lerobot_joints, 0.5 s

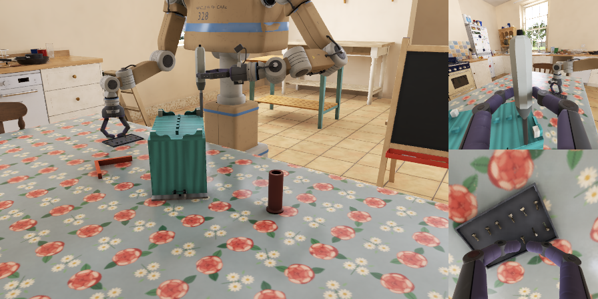R joints 17 1 8 64 7 -81 19, 392 -327 12, 0 1 -100, 83 -56 0, 8, tips 0 -12 130, 0 12 131. L joints -7 37 2 109 -47 19 121, 386 189 325, 52 -85 -6, -86 -52 0, 23, tips 0 20 145, 0 -19 146. Torso joints 636. Base. Camera 1268 1015 494, -72 -61 -33, -64 77 -1
{"right_j1.pos": 17.1, "right_j2.pos": 0.6, "right_j3.pos": 7.8, "right_j4.pos": 63.8, "right_j5.pos": 7.5, "right_j6.pos": -80.6, "right_j7.pos": 19.5, "right_grip.pos": 6, "right_thumb_x.pos": 0.0, "right_thumb_y.pos": -12.2, "right_thumb_z.pos": 129.9, "right_index_x.pos": 0.0, "right_index_y.pos": 12.0, "right_index_z.pos": 130.5, "left_j1.pos": -7.2, "left_j2.pos": 37.0, "left_j3.pos": 1.9, "left_j4.pos": 108.7, "left_j5.pos": -47.4, "left_j6.pos": 19.4, "left_j7.pos": 121.1, "left_grip.pos": 18, "left_thumb_x.pos": 0.0, "left_thumb_y.pos": 20.0, "left_thumb_z.pos": 145.2, "left_index_x.pos": 0.0, "left_index_y.pos": -19.2, "left_index_z.pos": 145.8, "t1.pos": 636.1, "forward.pos": 0.0, "left.pos": 0.0, "turn_left.pos": 0.0}

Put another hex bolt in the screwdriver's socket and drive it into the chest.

{"right_j1.pos": 17.1, "right_j2.pos": 0.6, "right_j3.pos": 7.8, "right_j4.pos": 63.8, "right_j5.pos": 7.5, "right_j6.pos": -80.6, "right_j7.pos": 19.5, "right_grip.pos": 6, "right_thumb_x.pos": 0.0, "right_thumb_y.pos": -12.5, "right_thumb_z.pos": 130.0, "right_index_x.pos": 0.0, "right_index_y.pos": 12.2, "right_index_z.pos": 130.5, "left_j1.pos": -7.3, "left_j2.pos": 37.0, "left_j3.pos": 1.5, "left_j4.pos": 108.3, "left_j5.pos": -47.6, "left_j6.pos": 19.2, "left_j7.pos": 120.7, "left_grip.pos": 6, "left_thumb_x.pos": 0.0, "left_thumb_y.pos": -5.8, "left_thumb_z.pos": 132.4, "left_index_x.pos": 0.0, "left_index_y.pos": 19.0, "left_index_z.pos": 124.8, "t1.pos": 635.9, "forward.pos": 0.0, "left.pos": 0.0, "turn_left.pos": 0.0}
